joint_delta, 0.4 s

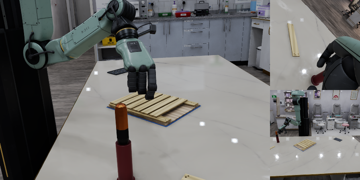R joints -8 -10 129 -28 -94 42, 461 -32 185, -1 0 -100, 73 -69 -1, 30, tips 21 22 129, 22 90 130, 8 53 89, -13 48 80. Torso joints 736. Base. Camera 798 -665 445, -47 82 -32, 87 48 -5

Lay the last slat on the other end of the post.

R499486481500534518501t500500500i500500500m500500500r500500500 T452 B500500500
